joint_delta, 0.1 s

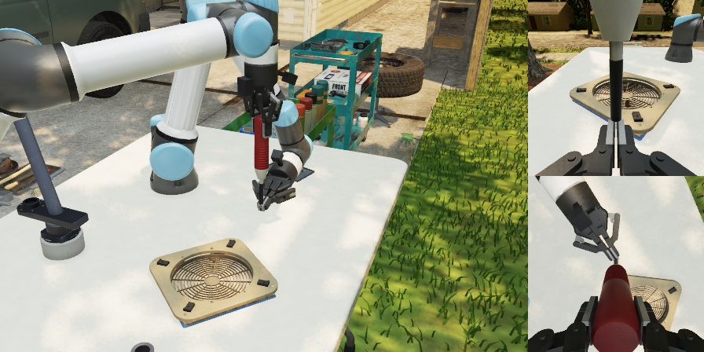R joints 51 37 46 83 90 -7, 431 242 315, 1 1 -100, 85 -53 0, 35. L joints -33 17 132 77 34 15, 432 264 96, 0 -98 -17, -100 0 0, 2. Camera 871 -792 732, -35 83 -44, 92 39 1

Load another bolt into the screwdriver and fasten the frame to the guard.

R500500499500500502490 L500500500499500499498
